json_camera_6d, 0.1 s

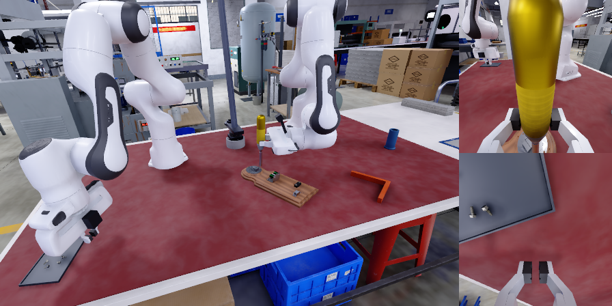R -389 230 649, 16 87 47, 25 -50 83, 9. L 128 -48 920, -100 5 1, -1 -44 90, 33. Camera 519, -6 -90 -44
{"right": {"position": [-0.389, 0.230, 0.649], "rotation": [-0.957, 0.014, 0.291, 0.246, -0.497, 0.832], "gripper": 0.009}, "left": {"position": [0.128, -0.048, 0.920], "rotation": [-0.048, -0.895, -0.444, -0.014, -0.444, 0.896], "gripper": 0.033}}

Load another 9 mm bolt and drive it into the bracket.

{"right": {"position": [-0.427, 0.249, 0.634], "rotation": [-0.995, 0.054, 0.088, 0.054, -0.457, 0.888], "gripper": 0.009}, "left": {"position": [0.128, -0.049, 0.919], "rotation": [-0.047, -0.895, -0.444, -0.014, -0.444, 0.896], "gripper": 0.000}}
